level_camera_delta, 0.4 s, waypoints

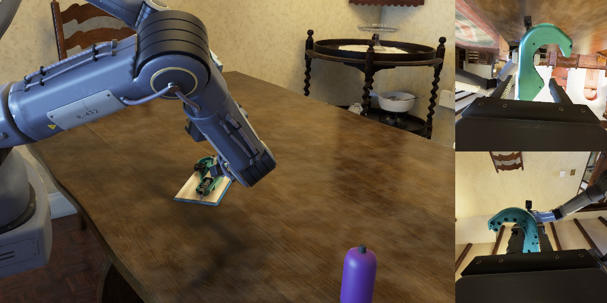R -67 286 1029, -50 -34 79, -84 0 -54, 28. L -55 235 1036, 51 34 -79, 84 -1 54, 76. Base. Camera 511, 0 37 93, 100 -1 0

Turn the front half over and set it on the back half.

R500500500500500500472 L503502496500500500500 B500500500
